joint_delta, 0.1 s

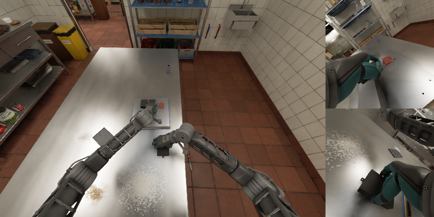R joints 29 29 -53 106 63 -70 -39, 401 -4 791, 0 0 -100, -3 100 0, 62, tips 16 10 124, 21 87 126, 4 87 125, -12 88 122. L joints 36 20 -50 89 7 -62 46, 631 64 814, 19 -3 -98, -98 11 -19, 0, tips 33 -78 94, 28 -109 121, 6 -40 64, -10 -38 58. Torso joints 328. Base. Head 0 57. Camera 230 0 1480, 55 0 -84, 0 -100 0

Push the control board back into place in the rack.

R501500500500500499501485t499518498i500491500m500492499r500497500 L496452503481420437577500t500500500i501500500m500500500r500500500 B500500500
